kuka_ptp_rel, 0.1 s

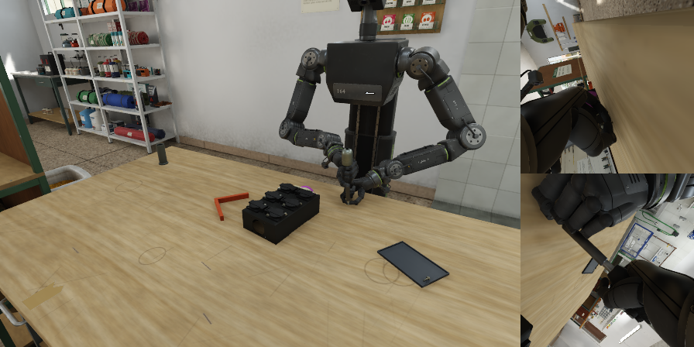R joints 18 14 -57 105 3 -33 -65, 473 104 118, 94 16 -31, -21 97 -15, 0, tips 30 54 86, 17 30 58, 4 26 62, -7 23 59, -18 23 58. L joints -8 39 -41 110 6 -13 -50, 407 102 6, 85 1 -53, -1 100 -1, 0, tips 14 -34 90, 16 -45 92, 6 -38 53, -9 -36 47, -18 -35 42. Torso joints 750. Base. Camera 1338 426 577, -72 -55 -42, -59 81 -5

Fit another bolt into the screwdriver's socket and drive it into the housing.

R: PTP_REL {A1 1.83, A2 0.45, A3 -0.55, A4 -0.56, A5 3.22, A6 -0.85, A7 0.19}
